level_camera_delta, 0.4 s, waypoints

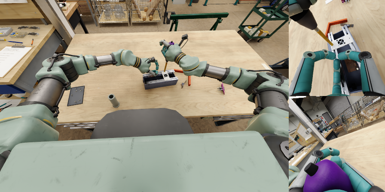R 100 353 559, -54 4 84, 39 90 21, 10, tips 0 -1 137, -14 -8 56, 18 -13 84. L 85 486 467, 80 58 16, 24 -7 -97, 8, tips 0 12 132, 11 -6 133, -11 -6 132. Base. Camera 589, 0 87 49, 100 0 0

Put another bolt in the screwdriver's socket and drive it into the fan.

R500501500501500501490t500503499i527520462m461513437 L500500500500500500501t500500500i500500500m500500500 B500500500
